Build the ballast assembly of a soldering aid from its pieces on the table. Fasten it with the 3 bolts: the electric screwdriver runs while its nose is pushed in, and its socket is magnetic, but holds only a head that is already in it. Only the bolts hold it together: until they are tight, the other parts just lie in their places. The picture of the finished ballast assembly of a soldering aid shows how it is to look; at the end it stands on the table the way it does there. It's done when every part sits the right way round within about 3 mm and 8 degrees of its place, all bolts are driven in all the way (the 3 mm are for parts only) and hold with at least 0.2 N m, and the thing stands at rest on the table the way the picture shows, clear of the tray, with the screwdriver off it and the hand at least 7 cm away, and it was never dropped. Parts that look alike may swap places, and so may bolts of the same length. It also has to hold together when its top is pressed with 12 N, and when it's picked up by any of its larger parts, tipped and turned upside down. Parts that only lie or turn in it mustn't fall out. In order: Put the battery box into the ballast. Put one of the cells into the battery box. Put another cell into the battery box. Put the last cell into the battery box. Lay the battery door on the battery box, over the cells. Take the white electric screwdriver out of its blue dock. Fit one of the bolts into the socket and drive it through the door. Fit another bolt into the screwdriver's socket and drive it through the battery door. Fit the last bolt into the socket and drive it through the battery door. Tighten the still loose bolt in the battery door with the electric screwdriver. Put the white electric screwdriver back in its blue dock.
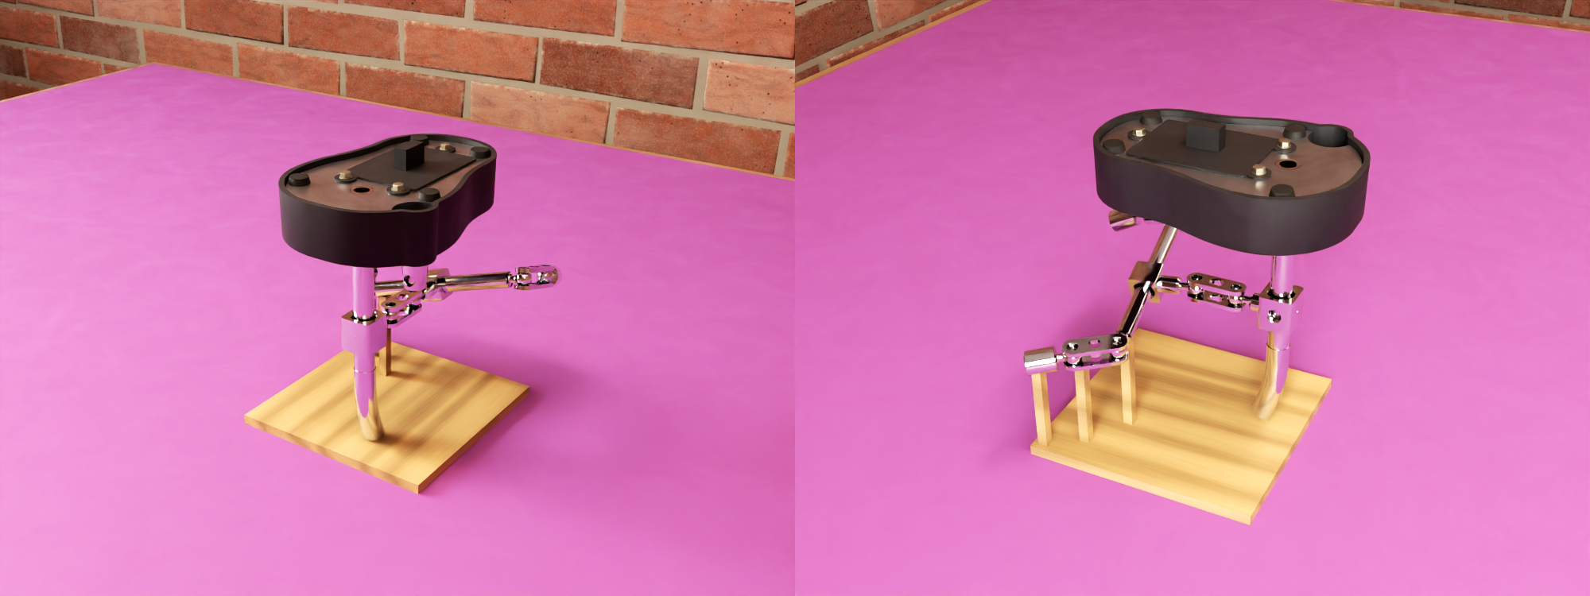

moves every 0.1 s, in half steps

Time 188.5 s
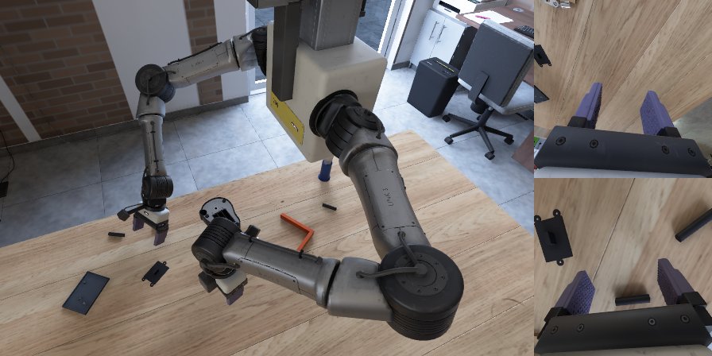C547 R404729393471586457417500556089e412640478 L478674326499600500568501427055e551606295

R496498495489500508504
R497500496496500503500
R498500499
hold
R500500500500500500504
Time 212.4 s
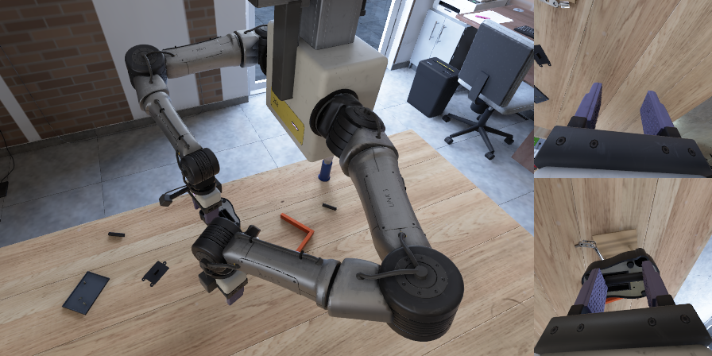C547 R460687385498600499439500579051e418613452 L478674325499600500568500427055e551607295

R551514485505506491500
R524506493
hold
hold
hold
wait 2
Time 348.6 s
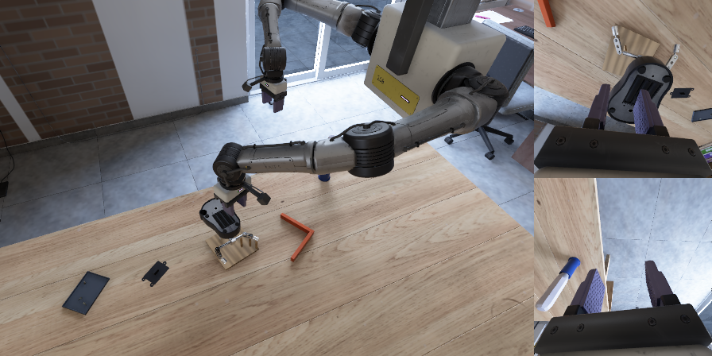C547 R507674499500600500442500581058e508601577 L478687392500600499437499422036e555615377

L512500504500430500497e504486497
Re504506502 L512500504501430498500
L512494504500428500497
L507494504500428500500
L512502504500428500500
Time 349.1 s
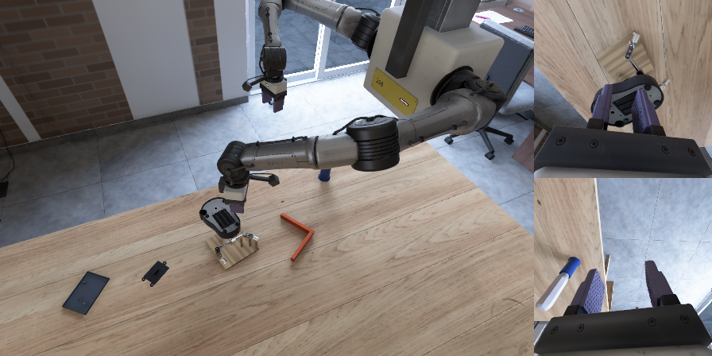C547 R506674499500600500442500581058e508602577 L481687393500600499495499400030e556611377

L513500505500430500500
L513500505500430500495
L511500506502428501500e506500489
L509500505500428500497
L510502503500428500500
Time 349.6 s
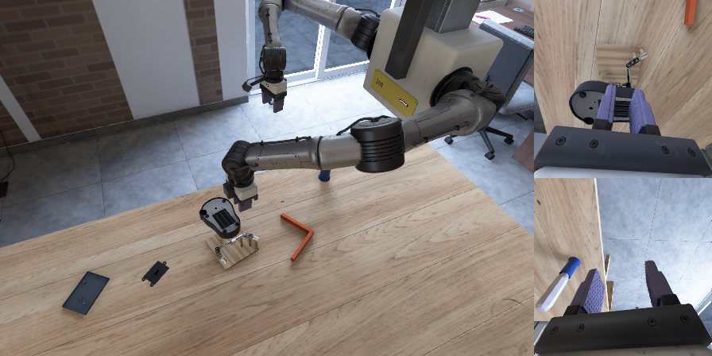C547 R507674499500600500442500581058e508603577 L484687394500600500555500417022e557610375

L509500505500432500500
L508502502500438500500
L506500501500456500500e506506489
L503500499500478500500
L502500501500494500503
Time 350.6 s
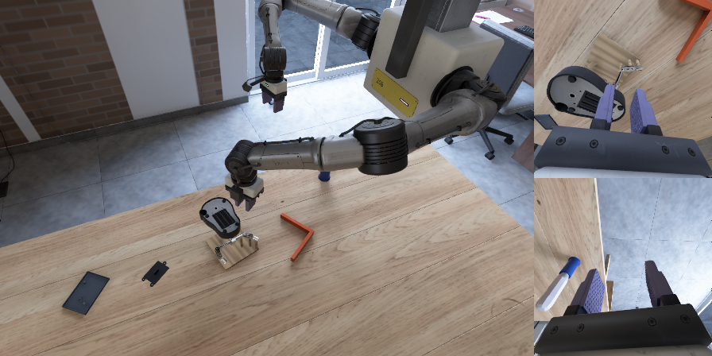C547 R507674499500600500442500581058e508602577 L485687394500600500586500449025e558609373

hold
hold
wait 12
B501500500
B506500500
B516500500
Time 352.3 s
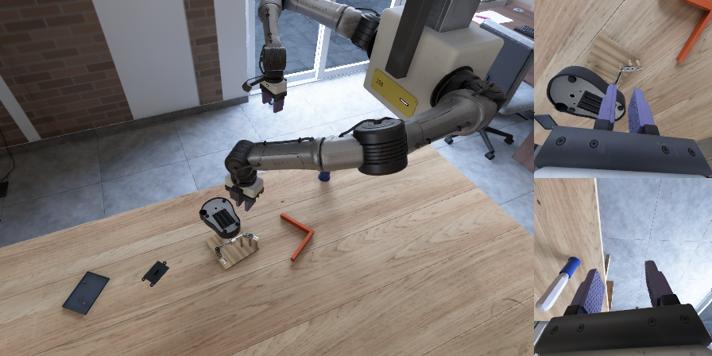C547 R506674499500600500442500581058e507602577 L485687394500600500586500449020e557609373

B529500500
B541500500
B551500501
B559499501
B565499501
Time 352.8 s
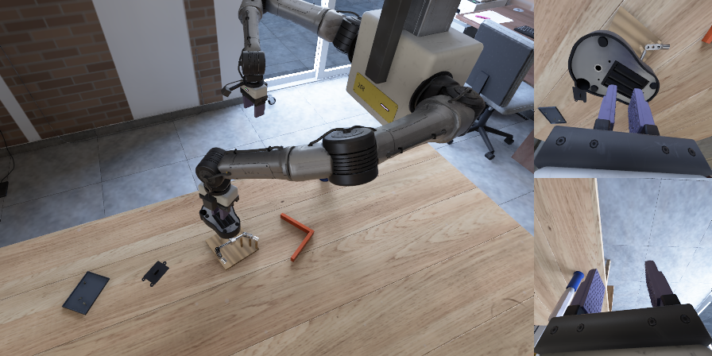C547 R487674490500600500442500581058e488602568 L466687386500600500586500449020e538609364

B568500500
B570500500
B569499501
B565499501
B559499501
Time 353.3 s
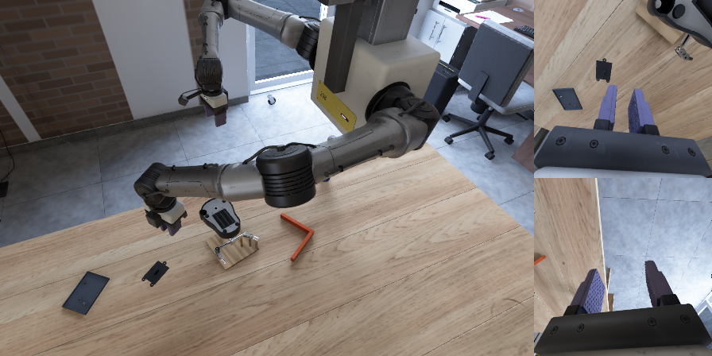C547 R454674476500600500442500581058e455602554 L433687372500600500586500449020e506609351

B551500500
B541500500
B530499500
B518499500
hold
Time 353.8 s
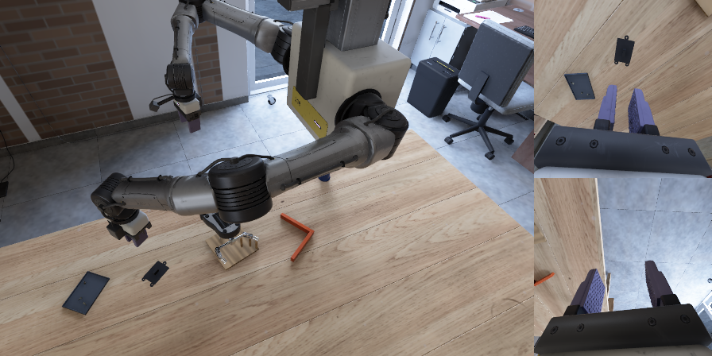C547 R436674469500600500442500581058e437602547 L415687364500600500586500449020e488609343

hold
hold
hold
hold
hold
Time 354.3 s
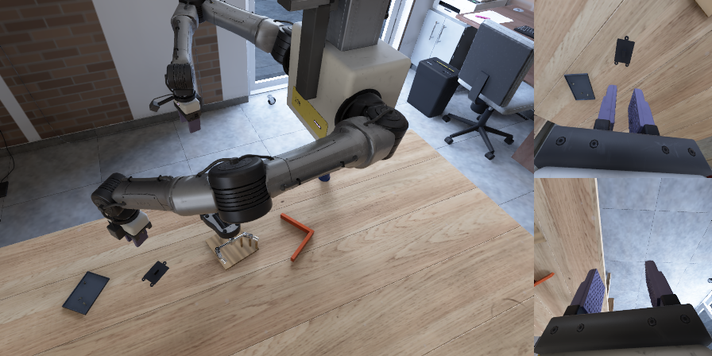C547 R436674469500600500442500581058e437602547 L415687364500600500586500449020e488609343

hold
hold
hold
hold
hold
hold
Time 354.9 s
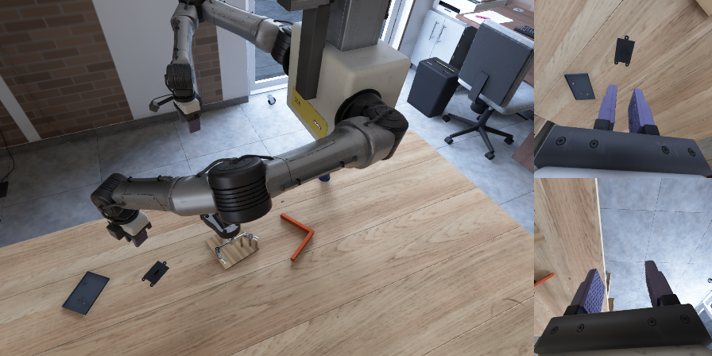C547 R436674469500600500442500581058e437602547 L415687364500600500586500449020e488609343

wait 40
L500510500
L502534501
L502562501
L502586501
L500596500e489560517
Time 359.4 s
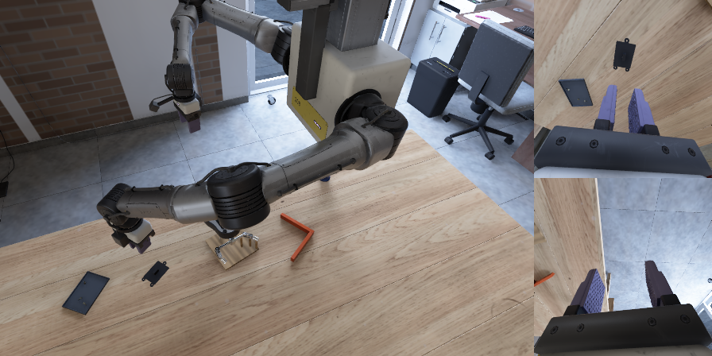C547 R436674469500600500442500581058e437602547 L415698364500600500586500449020e487617344

L504598497
L505592498
L504582500
L502560501
L500530500
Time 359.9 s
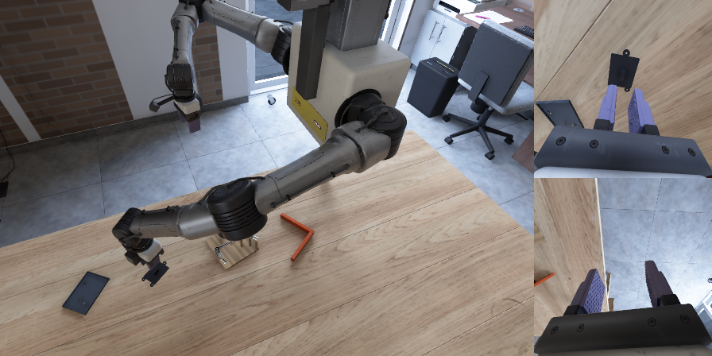C547 R436674469500600500442500581058e437602547 L416719364500600500586500449020e485632348

hold
hold
hold
hold
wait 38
L499510502
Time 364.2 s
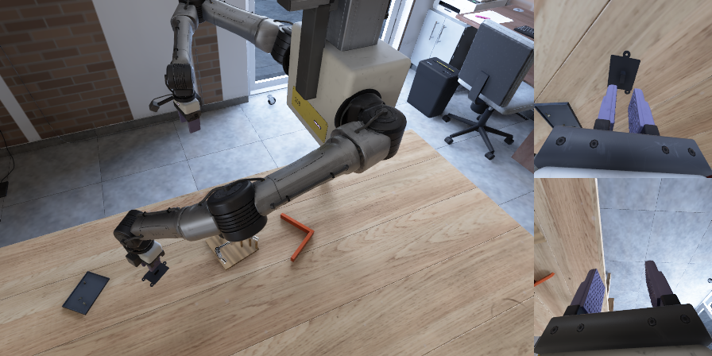C547 R436674469500600500442500581058e437602547 L416721364500600500586500449020e485632349

L499528502e496516512
L501544503
L502548501502500501500
L503542499
L500532500
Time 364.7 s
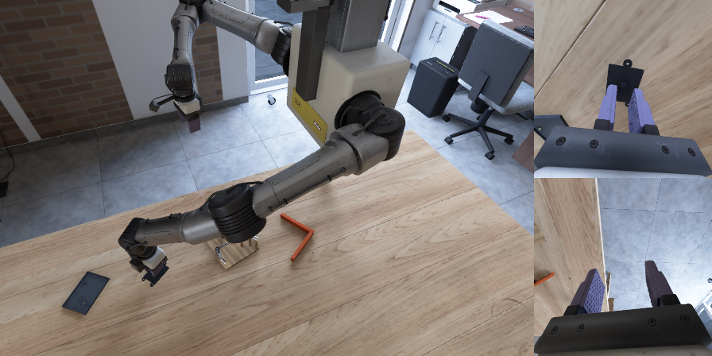C547 R436674469500600500442500581058e437603547 L416729364499600500586501449020e485640352

L497526501
L497522501
L500518500
hold
hold
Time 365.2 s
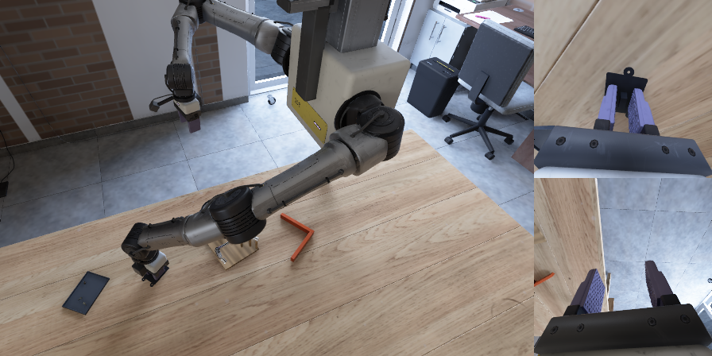C547 R436674469500600500442500581058e437603547 L416735364499600500586501449020e485644354

hold
L500500500500500500480
hold
hold
hold
hold
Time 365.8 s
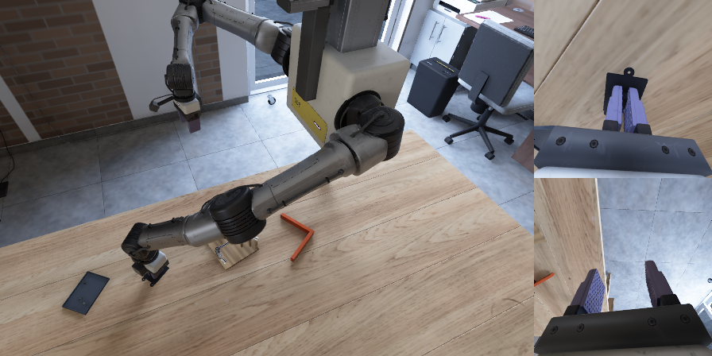C547 R436674469500600500442500581058e437603547 L416735364499600500586501449007e485644354

hold
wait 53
L500496500
L500478500
L502458501500506500500e501458482
L512438507500524500500
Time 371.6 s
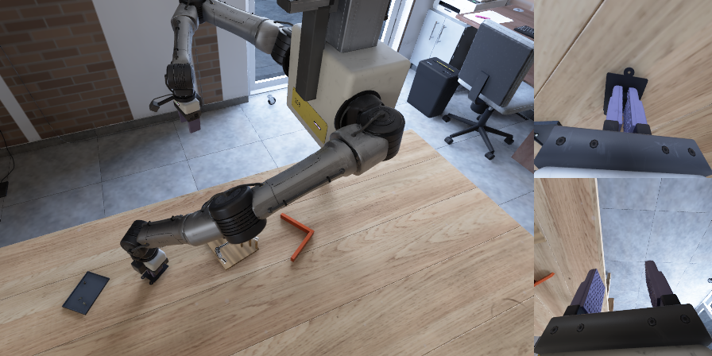C547 R436674469500600500442500581058e437602547 L416731365499600500585501448007e485640352

L523426512500544500500
L533418515500558500500
L537412516500564500500e520422454
L540406515501566498500
L541404513501566498500
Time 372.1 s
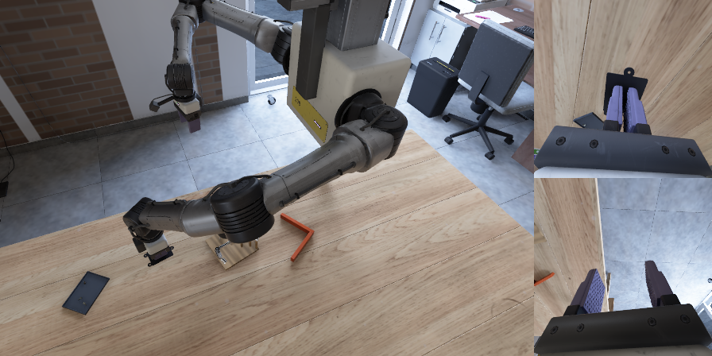C547 R436674469500600500442500581058e437602547 L424710368499600500551501414007e489621341

L542406516499566497500e530430466
L542408523498566499500
L545416526501566498500
L550428525501568498500e532448474
L564452528501568498500
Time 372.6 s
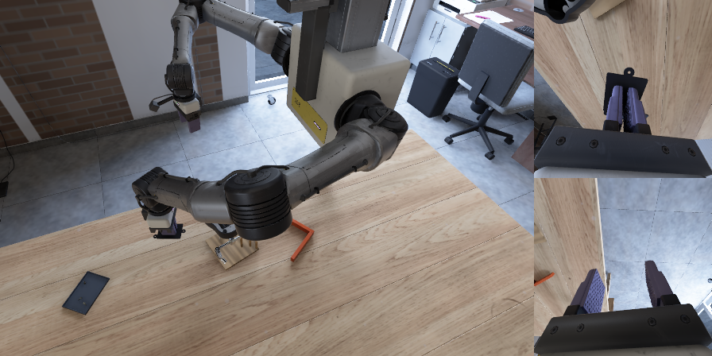C547 R436674469500600500442500581058e437602547 L435688373499600501496501400007e497605333

L578474537500568500500
L588496543500568500500e525482479
L588508543500566500500
L588518539501564498500
L586526538499562497500e509504491
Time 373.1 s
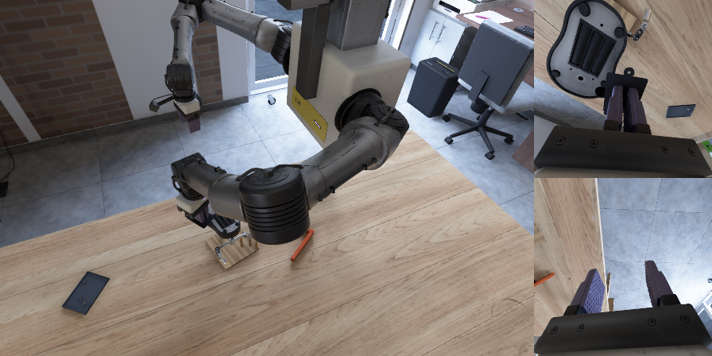C547 R436674469500600500442500581058e437602547 L457687383499600501441500420007e503601327

L574522531501552498500
L556514523500540500500
L529506509500522500500
L510502503
hold
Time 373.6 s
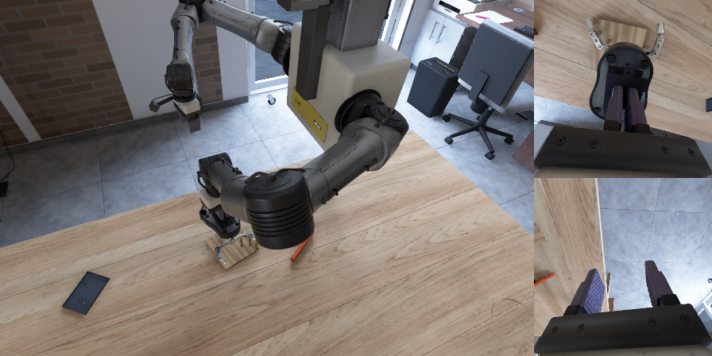C547 R436674469500600500442500581058e437602547 L469690388500600500420500441007e504601326

L500500500
hold
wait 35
L500502500
L502506501
L503510499
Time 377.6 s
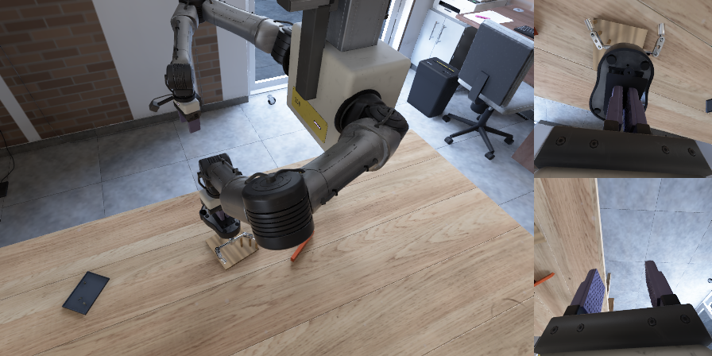C547 R436674469500600500442500581058e437602547 L469691388500600500420500440007e504602326

L503512499
L501510498
L501508498
L501508498
L502508501
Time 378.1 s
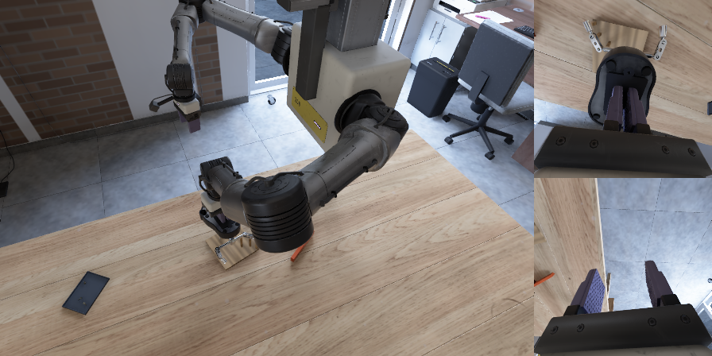C547 R436674469500600500442500581058e437602547 L470693387500600500420500440007e504603326

L499510502
L499510502
L500508500
hold
L500500500
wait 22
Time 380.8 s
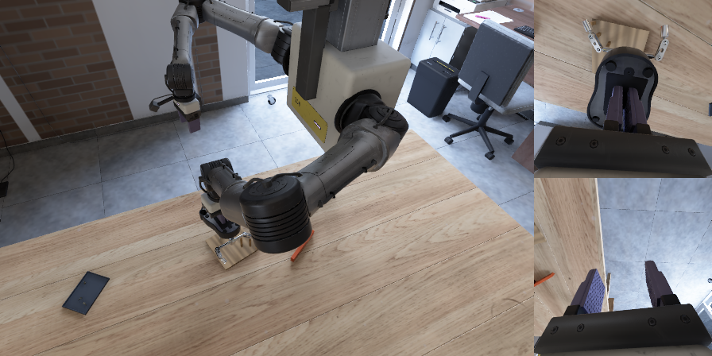C547 R436674469500600500442500581058e437602547 L470695388500600500420500440007e503605326

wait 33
L501500498500500500514
hold
hold
hold
hold
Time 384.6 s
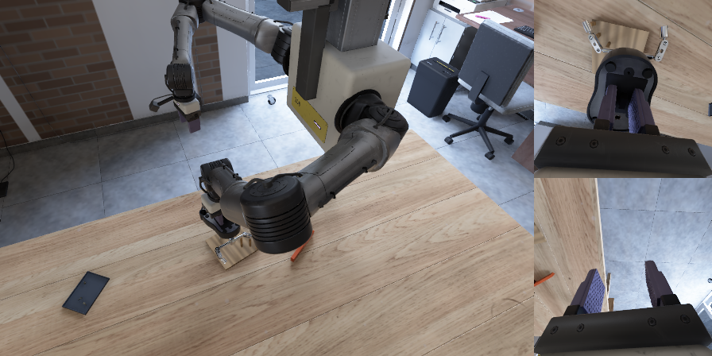C547 R436674469500600500442500581058e437602547 L470695387500600500420500440021e504605326

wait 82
R501500498 L500498500
R514502483500502500500 L500484500
R529504463500506500503 L501468498
R543504441500508500500 L503454490
R551502430500510500497 L506448481
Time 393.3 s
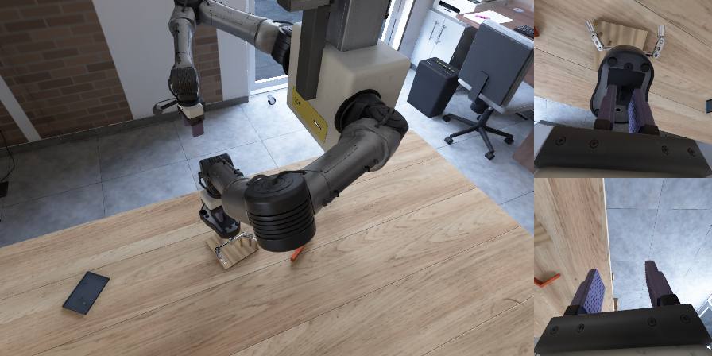C547 R440674464500600500444500583058e434602539 L470690387500600500420500440021e506601325

R556504426500512500500e471488407 L519458456
R557506424500512500496 L534472429
R554508420498512499500 L540480410
R552510417498512499500 L539480407e605516441
R549510417500512500500 L536482408
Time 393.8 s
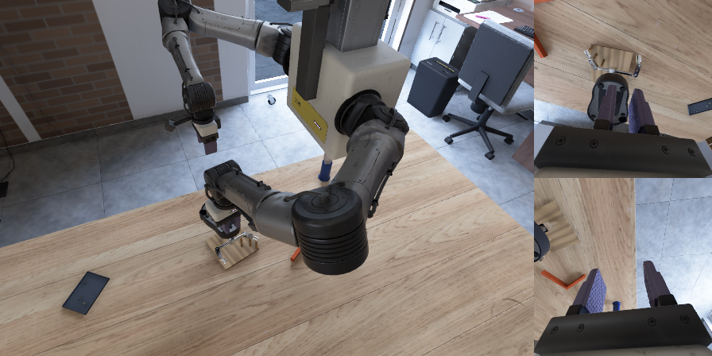C547 R454676442500600500454500589054e427601514 L477681369500600501420500440021e525599313

R552506421500512500500e496498393 L539486412
R548502433498510499500 L540486410e605526461
R538500450498508499503 L541486408
R521500473 L541484408
L537482415
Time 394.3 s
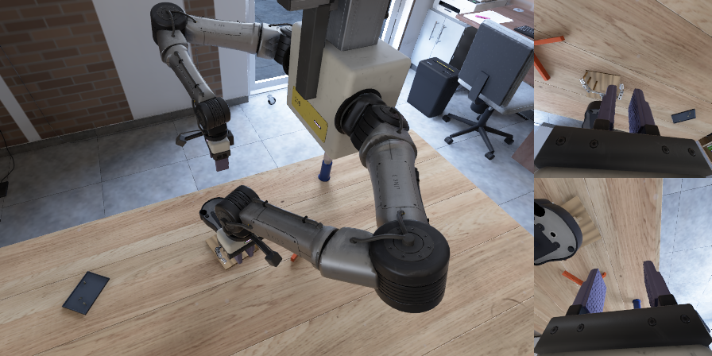C547 R464677427500600500461500592054e427601494 L486677348500600501420500440021e553605304

L532484429
R499498502500500500503 L525488441
R500498500500500500495 L515492465
R500500500
hold
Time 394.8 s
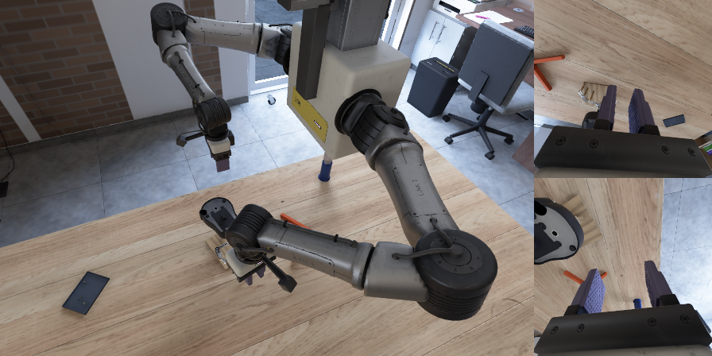C547 R465677427501600500461500592054e427601494 L492674333500600501420500440021e566608302

hold
hold
hold
hold
L500500500
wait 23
B499500500
B494500500
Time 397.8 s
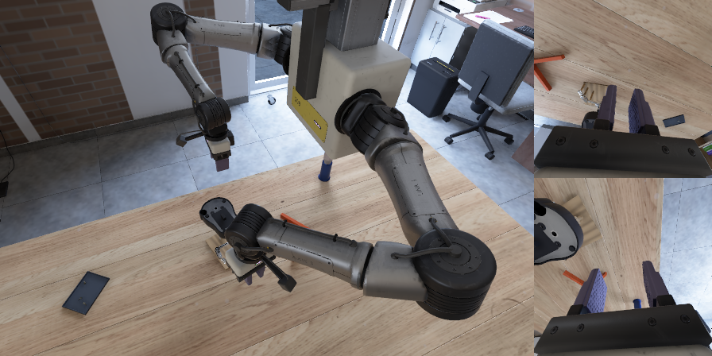C547 R465677427501600500461500592052e427601494 L492674333500600500420500440021e565607302

B485501500
B474501500
B463500500
L505502503 B454500500
B447501499
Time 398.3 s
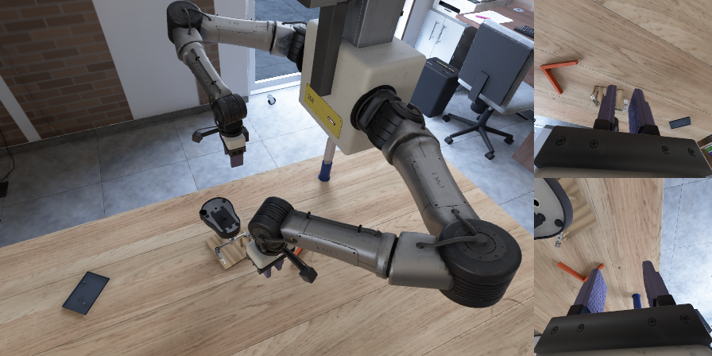C547 R475677431501600500461500592052e440601499 L503674338500600500420500440021e579607308

B441501499
B435501499
B431500500
B428500500
B427501500
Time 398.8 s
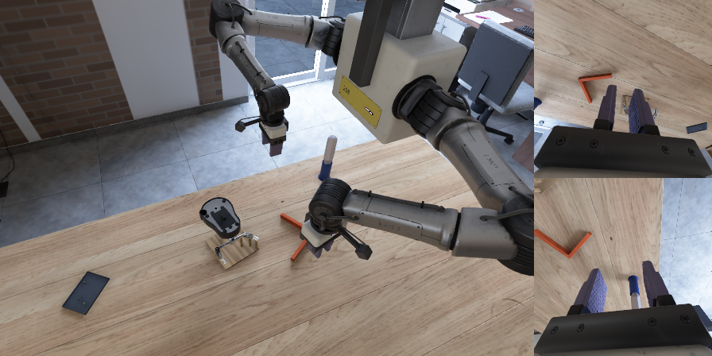C547 R509677446501600500461500592052e471601513 L536674352500600500420500440021e609607321

B427501499
B429501499
B432501499
B436500500
B442500500
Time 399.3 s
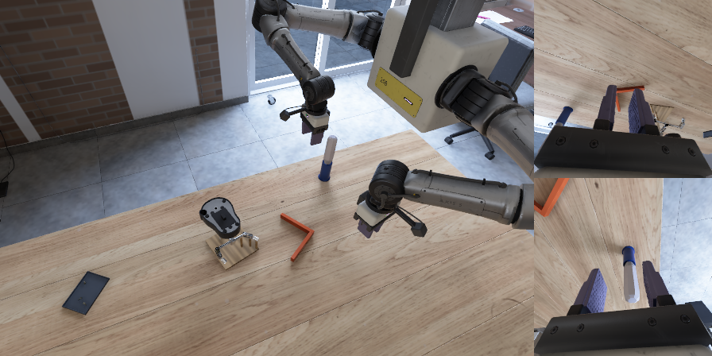C547 R542677459501600500461500592052e504601527 L569674366500600500419500441021e642607335

B450501500
B458501499
B467500500
B476500500
B487500500
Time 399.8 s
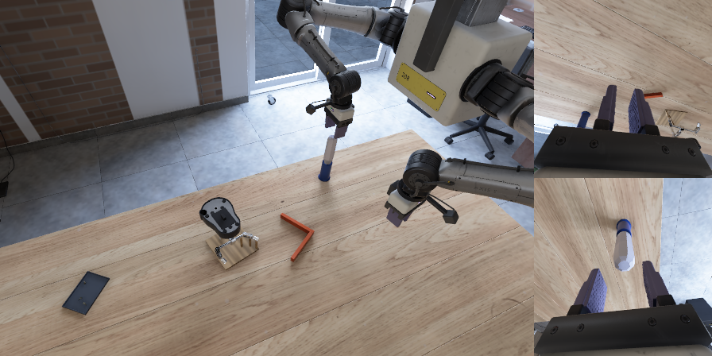C547 R561677468501600500461500592052e523601534 L588674374500600500419500441021e661607342

hold
hold
hold
hold
hold
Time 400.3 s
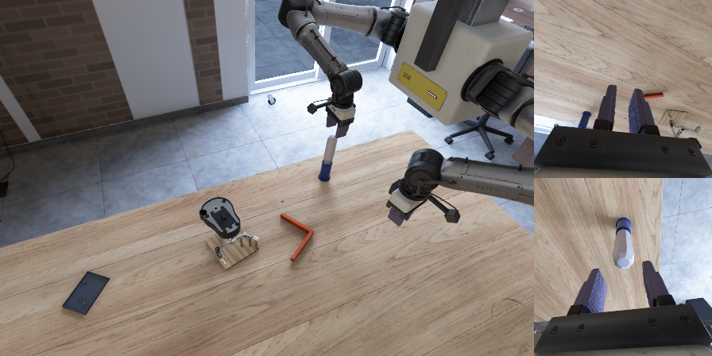C547 R561677468501600500461500592052e524601535 L588674374500600500419500441021e661607343

hold
hold
hold
hold
hold
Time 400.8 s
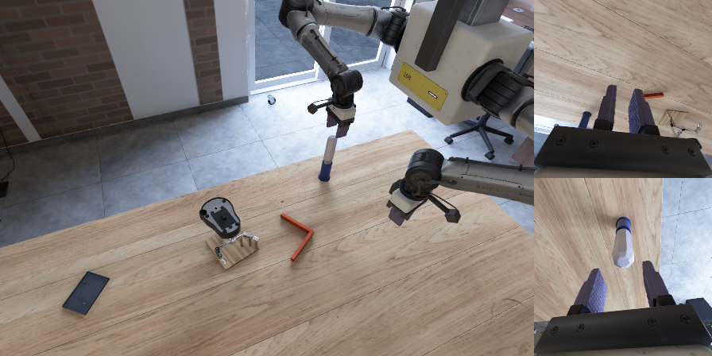C547 R561677468501600500461500592052e524601535 L588674374500600500419500441021e661607343

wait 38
R498504499500502500500
R496514498500508500500
R492524498500514500500
R492534498500514500500
R493540501500510500500
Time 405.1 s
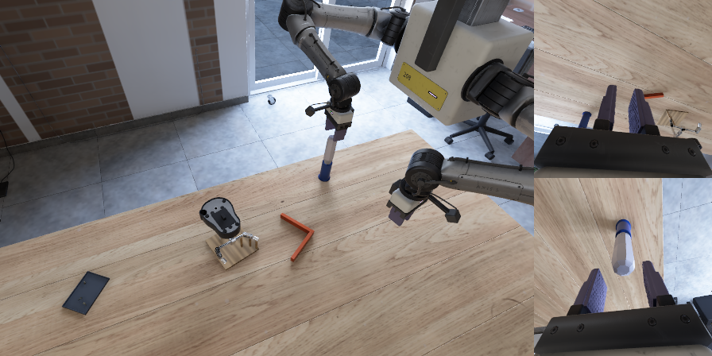C547 R560680467501600500468500595052e523604534 L588674374500600500419500441021e661607343

R499548502
R500554500
R501554498
R499548497e499528488
R500538500
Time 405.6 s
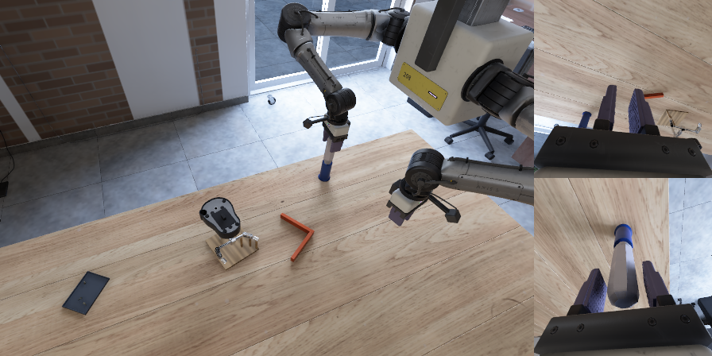C547 R560694467501600500470500596052e523613532 L588674374500600500419500441021e661608343

R500524500
R500510500
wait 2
R500500500500500500460
R500500500500500500460
R500500500500500500460
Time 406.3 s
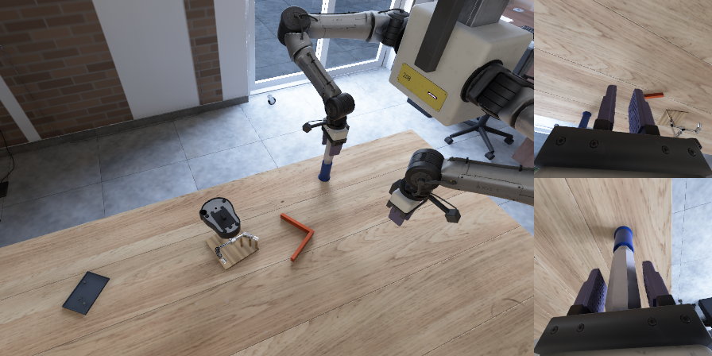C547 R560697467501600500470500596052e523614531 L588674374500600500419500441021e661608343

hold
hold
R500500500500500500460
R500500500500500500466
hold
hold
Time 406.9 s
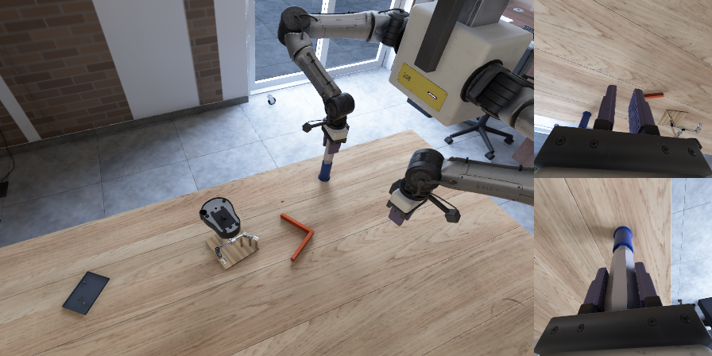C547 R560697467501600500470500596034e523614531 L588674374500600500419500441021e661608343

hold
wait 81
R501490498 L490500506500500500503
R500470496 L467502519
R498446495 L442504532500500500496
R496426498 L422508547e400478512
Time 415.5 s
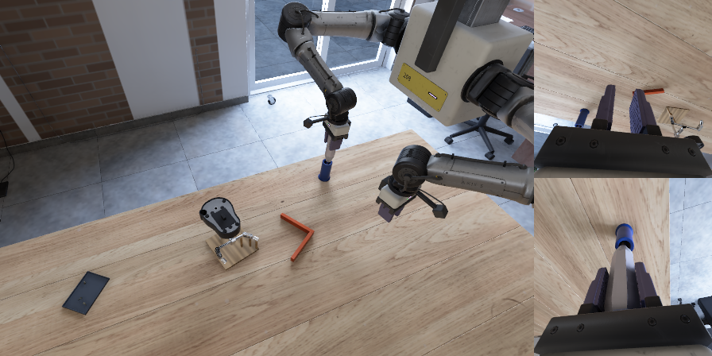C547 R560692467501600500470500596034e523611532 L583675378500600500419500441024e654606343

R497418501 L411512554500500500490
R498418504 L405514558
R494420511e506446526 L403514557500500500489
R490420519 L404512555
R481422531 L406512556
